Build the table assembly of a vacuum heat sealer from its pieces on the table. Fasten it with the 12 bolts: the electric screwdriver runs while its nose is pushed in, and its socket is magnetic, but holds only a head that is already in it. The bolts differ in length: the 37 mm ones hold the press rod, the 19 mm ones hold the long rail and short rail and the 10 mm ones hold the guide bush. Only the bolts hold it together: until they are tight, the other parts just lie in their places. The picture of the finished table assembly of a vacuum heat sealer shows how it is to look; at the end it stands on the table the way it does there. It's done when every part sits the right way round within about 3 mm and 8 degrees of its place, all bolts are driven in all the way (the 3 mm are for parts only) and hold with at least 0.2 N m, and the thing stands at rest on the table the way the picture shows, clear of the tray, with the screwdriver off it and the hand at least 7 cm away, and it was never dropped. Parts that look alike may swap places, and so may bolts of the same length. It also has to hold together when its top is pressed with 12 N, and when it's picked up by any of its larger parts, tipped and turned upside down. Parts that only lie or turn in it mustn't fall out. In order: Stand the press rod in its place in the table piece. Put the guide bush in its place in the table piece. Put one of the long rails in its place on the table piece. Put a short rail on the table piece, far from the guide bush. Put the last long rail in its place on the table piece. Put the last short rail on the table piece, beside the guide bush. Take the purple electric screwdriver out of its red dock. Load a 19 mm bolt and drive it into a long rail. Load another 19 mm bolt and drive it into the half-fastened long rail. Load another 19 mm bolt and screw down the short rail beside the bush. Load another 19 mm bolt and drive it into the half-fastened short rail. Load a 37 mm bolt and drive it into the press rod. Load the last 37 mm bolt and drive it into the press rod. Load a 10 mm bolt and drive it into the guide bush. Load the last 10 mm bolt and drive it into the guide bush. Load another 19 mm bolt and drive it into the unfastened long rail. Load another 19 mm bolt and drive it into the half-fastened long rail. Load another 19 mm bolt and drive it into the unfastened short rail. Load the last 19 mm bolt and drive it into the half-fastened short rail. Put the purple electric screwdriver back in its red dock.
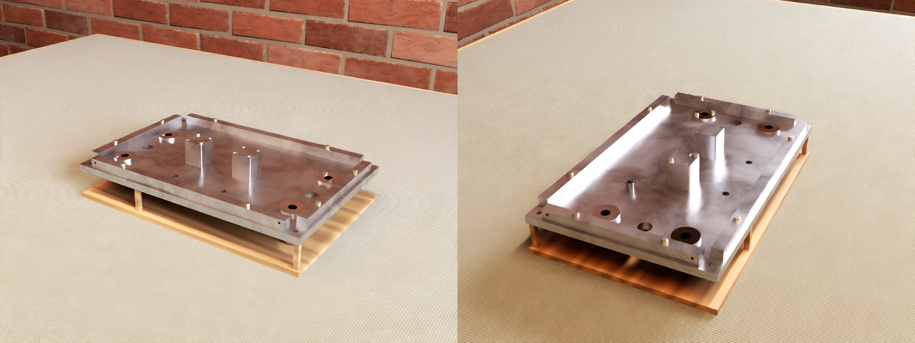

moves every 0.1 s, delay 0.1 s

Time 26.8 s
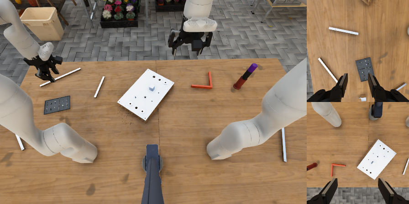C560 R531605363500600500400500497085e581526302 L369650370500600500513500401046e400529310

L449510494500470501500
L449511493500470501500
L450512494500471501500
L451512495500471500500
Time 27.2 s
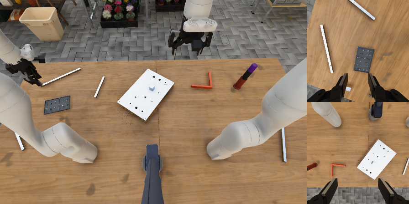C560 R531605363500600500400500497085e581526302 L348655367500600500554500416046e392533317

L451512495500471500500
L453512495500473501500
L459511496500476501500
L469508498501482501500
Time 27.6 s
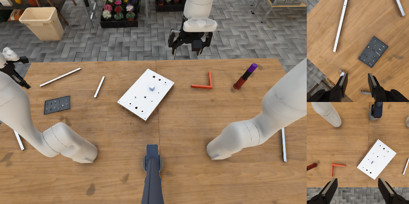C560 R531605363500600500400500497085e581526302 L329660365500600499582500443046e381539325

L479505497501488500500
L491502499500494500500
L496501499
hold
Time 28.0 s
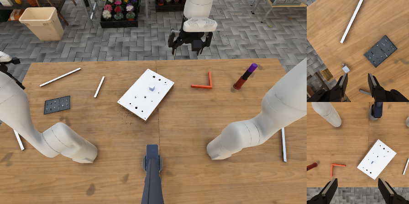C560 R531605363500600500400500497085e580526302 L323661364500600500588500453046e378541326

hold
hold
hold
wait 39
L500500500500498500500
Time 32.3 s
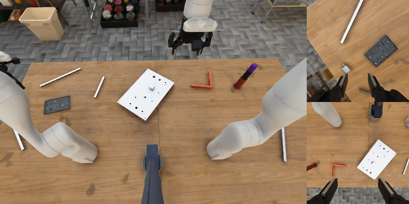C560 R531605363500600500400500497085e580526302 L323661364500600500588500453046e378540326

L499501500500494500500
L498503500500487500500
L497505500500481500500
L496506500500476500500
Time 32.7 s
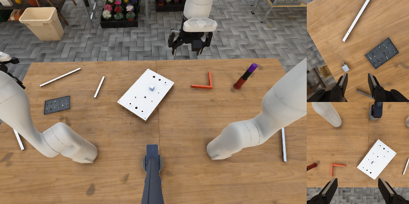C560 R531605363500600500400500497085e580526302 L322662364500600500595500469046e378541328

L495506499500472500500
L495507499500470500500
L495507499500471501500
L495508500500471501500
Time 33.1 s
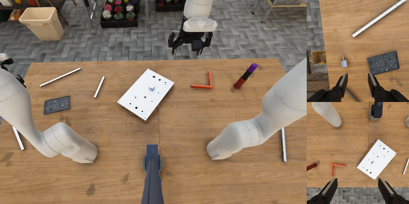C560 R531605363500600500400500497085e580526302 L320665364500600500599500511046e378543332

L495507499500470500500e503506514
L495507500500470500500
L494507500500470500500
L495508500500470500500
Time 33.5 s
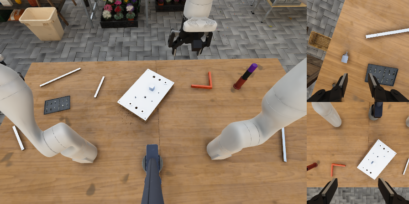C560 R531605363500600500400500497085e580526302 L318668364500600500585500553046e379546338

L496508500500470500500
L495506501500470501500
L494507500500470500500
L495506500500470500500
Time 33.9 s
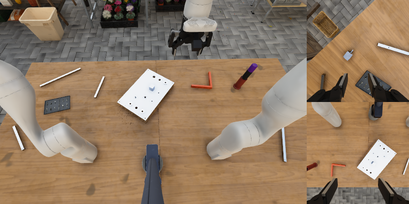C560 R531605363500600500400500497085e580526302 L316671364500600500554500584046e379549343

L495507499500470500500
L495507500500470500500
L494506500500470500500
L495507500500470500500
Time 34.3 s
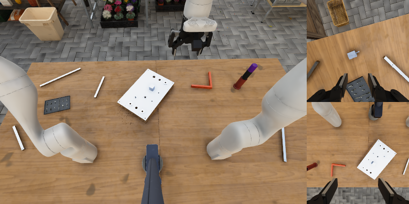C560 R531605363500600500400500497085e580526302 L314674364500600500512500599046e379553348

L495507500500470501500
L495507500500470501500
L495507500500470500500e501513515
L494507499500470500500
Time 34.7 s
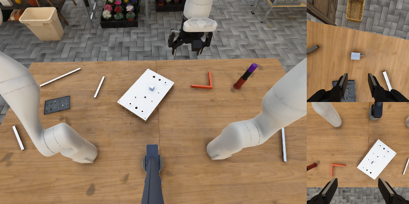C560 R531605363500600500400500497085e580526302 L312677364500600500467500595046e379557353

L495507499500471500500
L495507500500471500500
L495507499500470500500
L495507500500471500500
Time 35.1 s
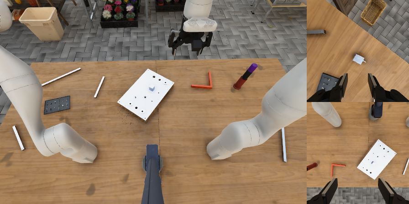C560 R531605363500600500400500497085e581526302 L310680363500600500430500572046e379563358

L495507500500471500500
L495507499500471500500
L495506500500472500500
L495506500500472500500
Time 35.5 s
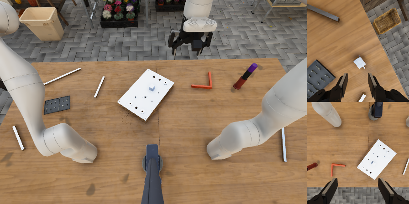C560 R531605363500600500400500497085e580526302 L307682363500600500407500536046e378568362

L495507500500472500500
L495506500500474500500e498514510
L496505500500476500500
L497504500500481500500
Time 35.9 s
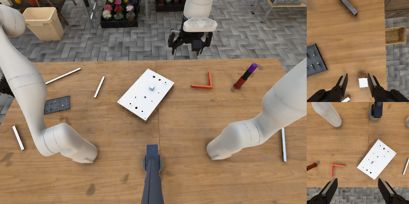C560 R531605363500600500400500497085e581526302 L305685364500600500400500498046e377573366

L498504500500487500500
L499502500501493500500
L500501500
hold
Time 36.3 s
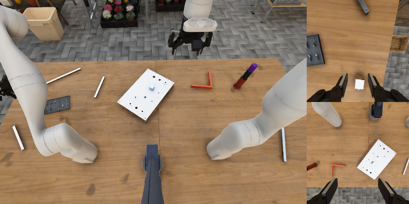C560 R531605363500600500400500497085e581526302 L305686364500600500401500485046e377575367

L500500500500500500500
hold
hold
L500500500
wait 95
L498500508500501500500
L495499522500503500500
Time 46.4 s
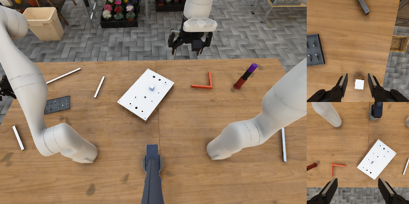C560 R531605363500600500400500497085e580526302 L305686364500600500401500485046e377575367

L494499534500504500500
L493500537500504500500
L494501529500503500500
L497501514
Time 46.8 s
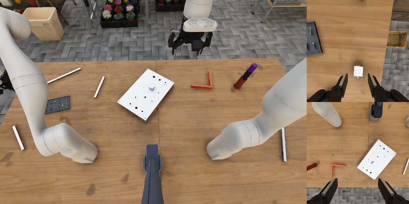C560 R531605363500600500400500497085e580526302 L302686377500600500400500490046e376580370

hold
L500500499
hold
hold
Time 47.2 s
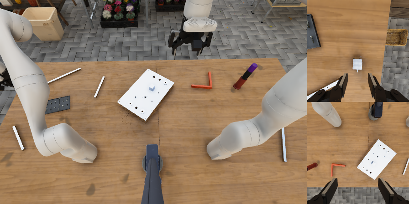C560 R531605363500600500400500497085e581526302 L302686379500600500400500491046e376580370

hold
L500500500
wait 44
L500501500
L500504499500501500500
L500509498500502500500
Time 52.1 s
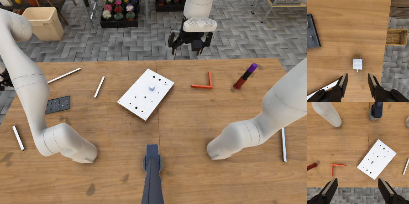C560 R531605363500600500400500497085e580526302 L302686379500600500400500491046e375580370

L500514497500502500500e498509504
L500518497500502500500
L501520497
L501519498500501500500
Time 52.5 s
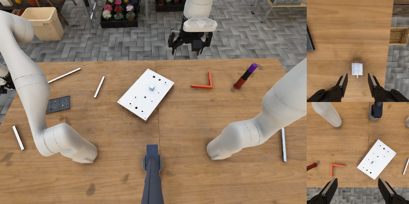C560 R531605363500600500400500497085e581526302 L302693378500600500400500494046e374584372

L500515498
L500510500
L500506500
L501503500
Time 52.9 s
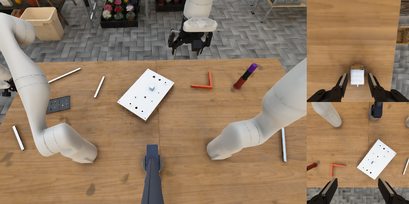C560 R531605363500600500400500497085e581526302 L302698377500600500400500495046e373586373

hold
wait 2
L500500500500500500460
L500500500500500500460
L500500500500500500460
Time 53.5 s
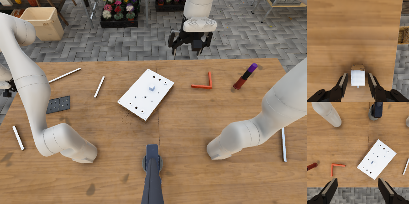C560 R531605363500600500400500497085e580526302 L302698377500600500400500495046e374586373

hold
L500500500500500500470
hold
hold
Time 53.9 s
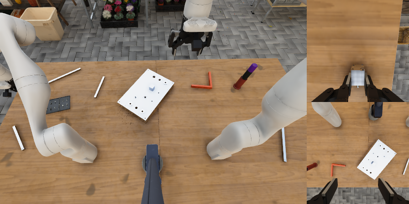C560 R531605363500600500400500497085e580526302 L302698377500600500400500495025e374586373

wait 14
R500500500500500500460
R499500500500502500460 L499497500
R498501501500506501460 L499493500
R497502503499513502500 L501484501500501500500
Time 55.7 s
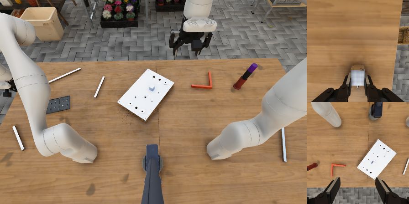C560 R531605363500600500400500499054e580526302 L302698377500600500400500495025e374586373

R496504504498520503500 L504477501500502499500
R495504505498525503500 L510474501500506499500
R494504504498527503500 L517476500500511498500
R493504504497528503500 L526480501501517497500
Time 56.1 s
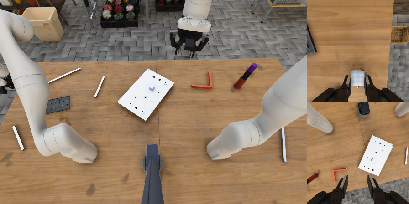C560 R529606365496600498405496530045e580526304 L305689378501600500400501501025e377578370

R494505505497528503500 L532484501502521496500
R494504506497528503500 L536487500503524495500
R494504505496528503500 L540488500504526494500e516476488
R494504506496528503500 L542488501504527495500
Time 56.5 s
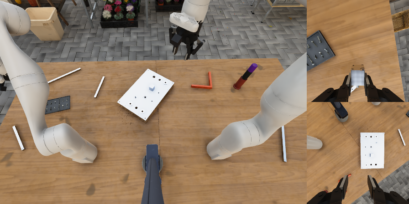C560 R526608367491599496425495566045e579527307 L319682378508600503406506533025e384568365

R493505506496528503500 L542489503505527495500
R493504505495528503500 L542489503505528495500
R494504505494528503500 L542488502506528495500
R494504506494528502500 L543488502507528496500
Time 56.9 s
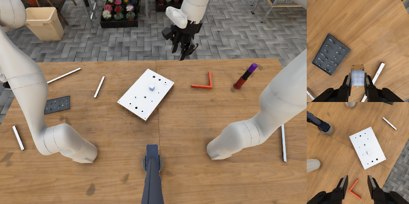C560 R523610369485599494458499591045e579527309 L337677379516599506427508568025e390557358

R494504506494528502500 L543488502507527496500
R494505506494528502500 L543489501508527496500
R493504505493528502500 L543490501509527496500
R493505505493528502500 L543490501509527497500
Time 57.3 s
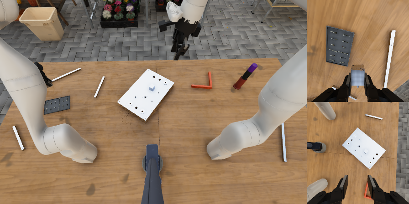C560 R521612372479598493499507600045e578527312 L355673379524597509460502592025e395548349

R493504505493527502500 L545489501510527497500
R493505505492527501500 L544488501511527497500e511484479
R493505506491528501500 L543488499511527497500
R493505506491528501500 L543488499512527497500
